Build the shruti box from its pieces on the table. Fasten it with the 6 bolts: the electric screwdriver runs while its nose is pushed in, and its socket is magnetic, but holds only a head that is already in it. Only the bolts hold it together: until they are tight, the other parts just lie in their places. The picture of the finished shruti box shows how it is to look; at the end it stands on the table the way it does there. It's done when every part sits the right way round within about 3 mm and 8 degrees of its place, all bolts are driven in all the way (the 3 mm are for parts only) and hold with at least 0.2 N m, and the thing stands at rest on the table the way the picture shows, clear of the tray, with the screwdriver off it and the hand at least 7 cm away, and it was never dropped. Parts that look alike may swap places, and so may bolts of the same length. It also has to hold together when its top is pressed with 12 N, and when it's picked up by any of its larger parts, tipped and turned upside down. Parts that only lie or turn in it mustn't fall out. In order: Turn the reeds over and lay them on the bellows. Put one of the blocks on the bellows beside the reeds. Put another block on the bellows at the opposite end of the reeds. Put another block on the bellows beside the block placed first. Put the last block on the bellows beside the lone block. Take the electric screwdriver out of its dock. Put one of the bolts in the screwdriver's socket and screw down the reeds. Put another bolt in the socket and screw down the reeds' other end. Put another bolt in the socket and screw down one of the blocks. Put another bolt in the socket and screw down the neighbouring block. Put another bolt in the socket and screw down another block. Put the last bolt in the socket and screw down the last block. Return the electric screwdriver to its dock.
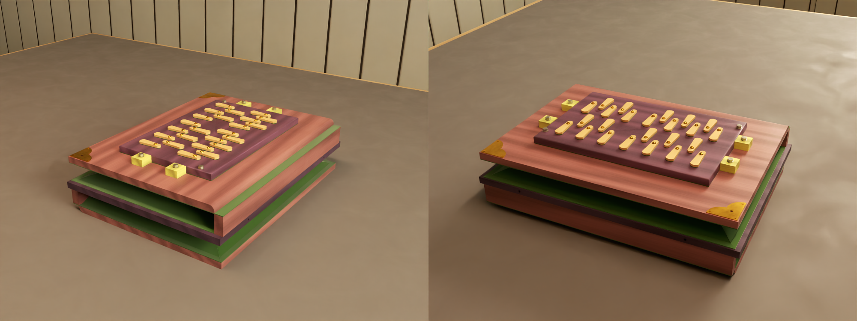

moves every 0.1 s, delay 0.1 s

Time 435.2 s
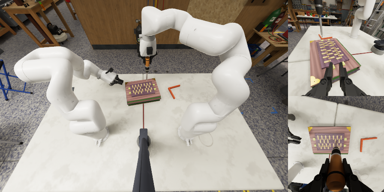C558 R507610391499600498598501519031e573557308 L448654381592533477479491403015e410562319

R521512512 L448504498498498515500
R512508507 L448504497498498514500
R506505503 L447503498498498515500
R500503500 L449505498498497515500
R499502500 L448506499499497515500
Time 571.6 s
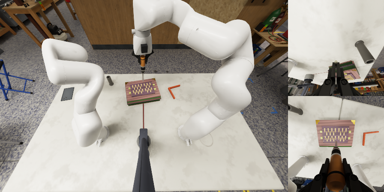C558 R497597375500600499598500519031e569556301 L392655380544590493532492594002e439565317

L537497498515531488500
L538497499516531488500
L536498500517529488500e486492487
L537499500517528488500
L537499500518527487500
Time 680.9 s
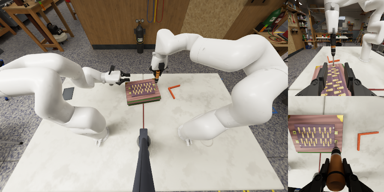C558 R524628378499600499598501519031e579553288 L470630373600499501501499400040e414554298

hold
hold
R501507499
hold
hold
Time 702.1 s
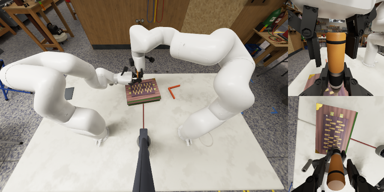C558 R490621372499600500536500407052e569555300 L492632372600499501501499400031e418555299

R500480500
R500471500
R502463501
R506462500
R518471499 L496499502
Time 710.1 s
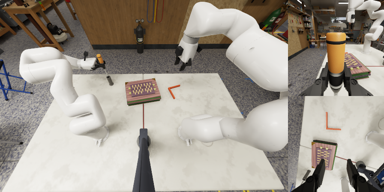C558 R555600368499600500536500407052e584555268 L415629409600499501501499400031e396574332

L501517501
L501518500
L500520500e501509509
L500522500
L500524500
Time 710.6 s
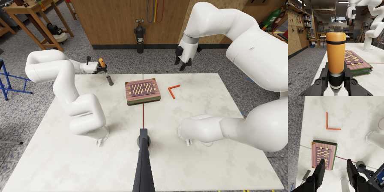C558 R555600368499600500536500407052e584555268 L415640409600499501501500400031e395578336

L499525500
L500525500
L500523500
L500519500
L500510501
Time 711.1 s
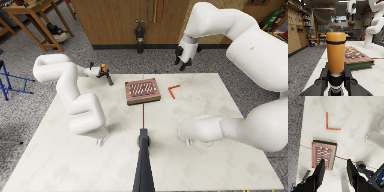C558 R555600368499600500536500407052e584555268 L415653409600499501501499400031e393585341

hold
L500500500
hold
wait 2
L500501500
L500504500
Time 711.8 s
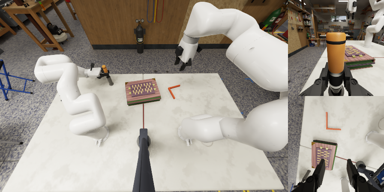C558 R555600368499600500536500407052e584555268 L415655409600499501501500400031e393587342

L500505500
L500505500
L500504500
L500503500
L500502500
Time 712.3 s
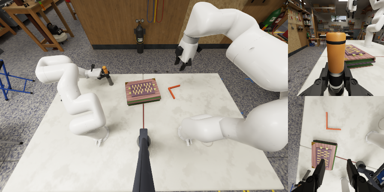C558 R555600368499600500536500407052e584555268 L415658409600499501501499400031e392588342

L501503500
L500499500
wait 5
L501500501500500500529
hold
hold
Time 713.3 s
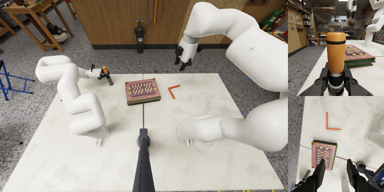C558 R555600368499600500536500407052e584555268 L415658409600499501501499400031e392588343

hold
hold
hold
L498500499
L493499499
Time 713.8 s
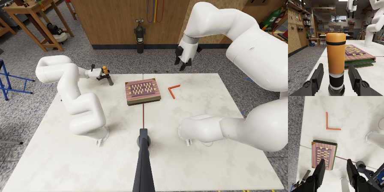C558 R555600368499600500536500407052e584555268 L415658409600499501501500400060e392588343

L486498500
L477498500
L470497500
L465496499
L468496499
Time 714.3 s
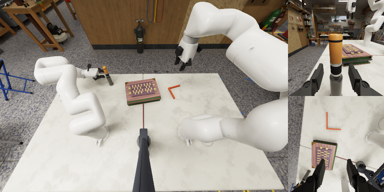C558 R555600368499600500536500407052e584555268 L405657409600500501501499400060e388591342

L474498500
L484499501
L492499501
hold
hold
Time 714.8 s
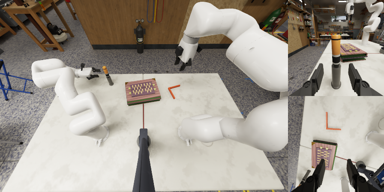C558 R555600368499600500536500407052e584555268 L394655409600500501501500400060e382596342

L501500500
hold
hold
hold
hold
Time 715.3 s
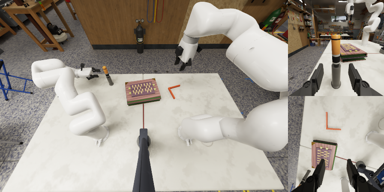C558 R555600368499600500536500407052e584555268 L394655409600499501501500400060e382596342

hold
hold
hold
hold
hold
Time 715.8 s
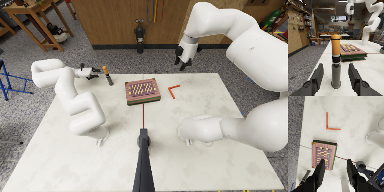C558 R555600368499600500536500407052e584555268 L394655409600499501501500400060e382596342

done
